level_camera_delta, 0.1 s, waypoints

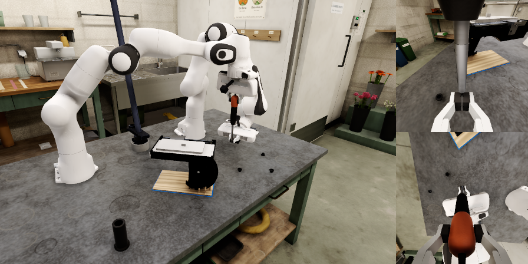R 178 307 1067, 0 100 -1, -75 0 66, 34. L 184 521 1077, -47 22 -85, -87 1 49, 2. Camera 649, 1 41 91, 100 -2 0

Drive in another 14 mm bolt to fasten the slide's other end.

R500497501500501500490 L501500500500500500498
